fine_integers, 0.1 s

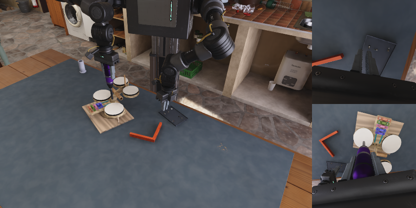R 492 -140 283, 0 0 -100, -25 -97 0, 34. L 395 116 62, 0 -11 -99, -84 53 -5, 10. Camera 1305 314 823, -76 -20 -62, -26 96 0
49188,-13972,28307,-31158,3985,53,3444,39544,11607,6160,14830,-27032,1417,951

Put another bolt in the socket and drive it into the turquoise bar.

49071,-11938,28890,-30660,6817,55,2490,38765,12829,4144,14623,-27798,86,957
